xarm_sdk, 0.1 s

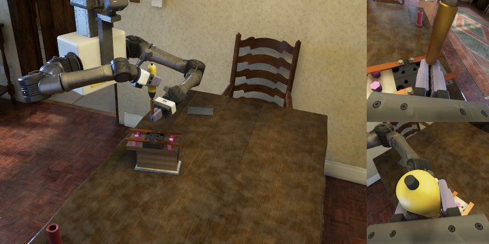R 533 -109 405, 15 87 -47, 98 -17 0, 35. L 531 -108 227, 9 -97 -23, -100 -9 0, 4. Base. Camera 1515 -1132 1046, -54 67 -51, 77 64 4
right.set_servo_cartesian([533.5, -108.6, 405.4, 180.0, -62.2, 80.1])
right.set_gripper_position(320)
left.set_servo_cartesian([530.8, -107.7, 226.9, 179.4, -76.5, -84.3])
left.set_gripper_position(35)
base.move(0.0, 0.0, 0.0)

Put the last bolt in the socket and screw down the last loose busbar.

right.set_servo_cartesian([533.6, -109.1, 406.1, 179.6, -61.9, 80.4])
right.set_gripper_position(185)
left.set_servo_cartesian([530.9, -107.5, 226.1, 179.1, -76.6, -84.0])
left.set_gripper_position(134)
